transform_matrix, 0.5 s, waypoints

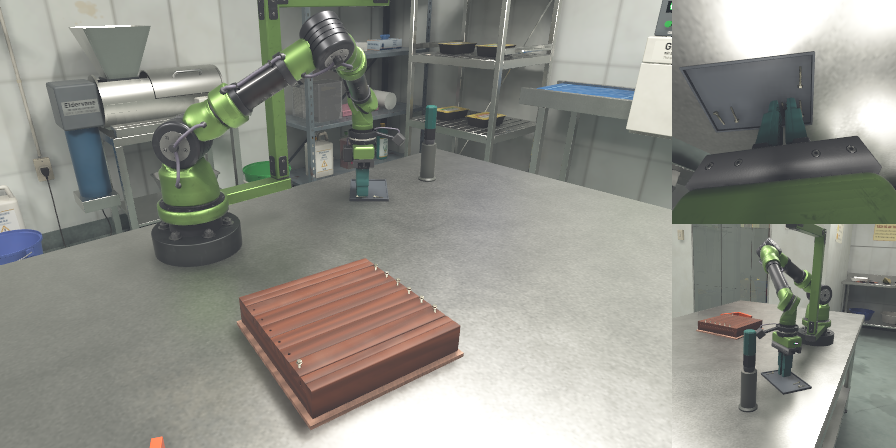R -1 434 15, 0 0 -100, 80 -60 0, 11. Camera 847 -312 432, -72 56 -41, 62 78 -2
matrix: 0.598 0.802 -0.002 -0.001 0.802 -0.598 0.001 0.434 0.000 -0.002 -1.000 0.015; gripper: 0.011

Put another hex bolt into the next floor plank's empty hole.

matrix: 0.598 0.802 -0.002 -0.001 0.802 -0.598 0.002 0.434 0.000 -0.003 -1.000 0.020; gripper: 0.000
